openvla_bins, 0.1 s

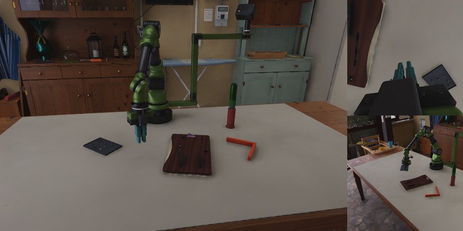R -133 95 953, -1 95 31, -90 13 -42, 10. Camera 507, 0 -93 -36

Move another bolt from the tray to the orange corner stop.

111 129 134 130 116 123 28
